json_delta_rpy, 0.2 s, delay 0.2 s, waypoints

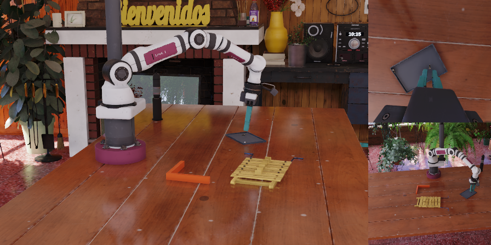R 394 337 38, -14 -1 -99, 2 100 -1, 12. Camera 556 -1611 514, -20 95 -23, 98 20 -1

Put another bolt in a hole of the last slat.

{"arm": {"position": {"x": -0.3, "y": -0.1, "z": -10.3}, "rotation": {"roll": 0.2, "pitch": -0.5, "yaw": 3.0}}}
